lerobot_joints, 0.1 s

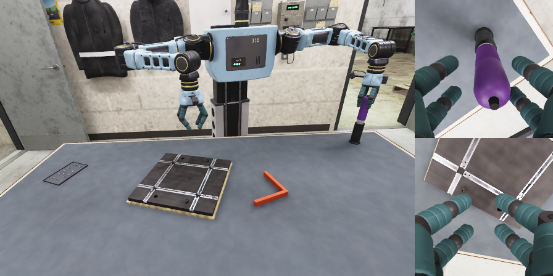R joints 69 85 -71 131 -93 89 -45, 353 -308 223, 0 0 -100, 1 -100 0, 22, tips 19 -20 131, 19 19 131, -19 20 131, -19 -19 131. L joints 68 99 -76 112 89 -83 -44, 354 476 205, -2 3 -100, -54 84 3, 52, tips 18 35 131, 19 -33 131, -19 -33 131, -19 33 131. Torso joints 730. Base. Camera 1088 -427 548, -87 20 -46, 25 97 -5
{"right_j1.pos": 68.6, "right_j2.pos": 85.2, "right_j3.pos": -71.1, "right_j4.pos": 131.3, "right_j5.pos": -92.9, "right_j6.pos": 89.3, "right_j7.pos": -44.7, "right_grip.pos": 20, "right_thumb_x.pos": 18.6, "right_thumb_y.pos": -19.6, "right_thumb_z.pos": 130.9, "right_index_x.pos": 18.6, "right_index_y.pos": 19.0, "right_index_z.pos": 131.2, "right_middle_x.pos": -18.6, "right_middle_y.pos": 19.6, "right_middle_z.pos": 131.1, "right_ring_x.pos": -18.6, "right_ring_y.pos": -19.4, "right_ring_z.pos": 131.1, "left_j1.pos": 67.7, "left_j2.pos": 98.9, "left_j3.pos": -75.8, "left_j4.pos": 111.6, "left_j5.pos": 89.0, "left_j6.pos": -83.0, "left_j7.pos": -44.2, "left_grip.pos": 46, "left_thumb_x.pos": 18.4, "left_thumb_y.pos": 35.2, "left_thumb_z.pos": 131.2, "left_index_x.pos": 18.6, "left_index_y.pos": -32.7, "left_index_z.pos": 130.7, "left_middle_x.pos": -18.6, "left_middle_y.pos": -32.8, "left_middle_z.pos": 131.1, "left_ring_x.pos": -18.6, "left_ring_y.pos": 33.0, "left_ring_z.pos": 131.0, "t1.pos": 730.3, "forward.pos": 0.0, "left.pos": 0.0, "turn_left.pos": 0.0}

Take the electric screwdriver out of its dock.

{"right_j1.pos": 68.6, "right_j2.pos": 85.2, "right_j3.pos": -71.1, "right_j4.pos": 131.3, "right_j5.pos": -93.0, "right_j6.pos": 89.4, "right_j7.pos": -44.7, "right_grip.pos": 20, "right_thumb_x.pos": 18.6, "right_thumb_y.pos": -19.5, "right_thumb_z.pos": 131.7, "right_index_x.pos": 18.6, "right_index_y.pos": 19.0, "right_index_z.pos": 131.3, "right_middle_x.pos": -18.6, "right_middle_y.pos": 19.3, "right_middle_z.pos": 131.5, "right_ring_x.pos": -18.6, "right_ring_y.pos": -19.5, "right_ring_z.pos": 131.4, "left_j1.pos": 65.2, "left_j2.pos": 98.2, "left_j3.pos": -78.5, "left_j4.pos": 110.9, "left_j5.pos": 87.1, "left_j6.pos": -77.9, "left_j7.pos": -44.1, "left_grip.pos": 39, "left_thumb_x.pos": 18.4, "left_thumb_y.pos": 36.2, "left_thumb_z.pos": 131.2, "left_index_x.pos": 18.6, "left_index_y.pos": -35.7, "left_index_z.pos": 130.7, "left_middle_x.pos": -18.6, "left_middle_y.pos": -35.8, "left_middle_z.pos": 131.1, "left_ring_x.pos": -18.6, "left_ring_y.pos": 36.0, "left_ring_z.pos": 131.0, "t1.pos": 730.3, "forward.pos": -0.1, "left.pos": 0.2, "turn_left.pos": 0.0}
